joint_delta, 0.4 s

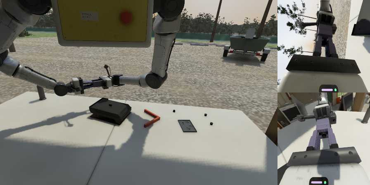R joints 18 6 -50 72 112 -71 79, 335 119 945, -42 91 0, 91 42 0, 26. L joints 25 54 -89 102 39 37 86, 326 141 945, 43 -90 0, 0 0 -100, 15. Torso joints 522. Base. Camera -604 -33 1287, 91 -14 -40, -14 -99 3

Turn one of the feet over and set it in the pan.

R500500500500500500500474 L500500500500500500500486 B500500500
